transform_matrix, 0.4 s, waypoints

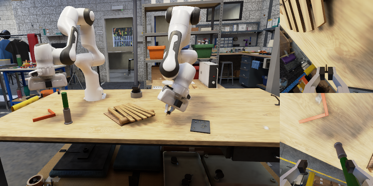R 521 -441 179, 1 0 -100, -56 83 0, 80. L 539 245 75, 29 -45 -84, -49 69 -54, 6. Camera 1460 198 436, -96 -11 -26, -10 99 -4
right matrix: -0.826 -0.563 0.007 0.521 -0.563 0.826 0.001 -0.441 -0.006 -0.003 -1.000 0.179; gripper: 0.080
left matrix: -0.821 -0.490 0.294 0.539 -0.571 0.688 -0.448 0.245 0.017 -0.536 -0.844 0.075; gripper: 0.006

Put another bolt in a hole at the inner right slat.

right matrix: -0.826 -0.563 0.007 0.521 -0.563 0.826 0.005 -0.441 -0.009 0.000 -1.000 0.179
left matrix: -0.980 -0.038 0.196 0.535 -0.128 0.872 -0.473 0.203 -0.153 -0.488 -0.859 0.079; gripper: 0.000
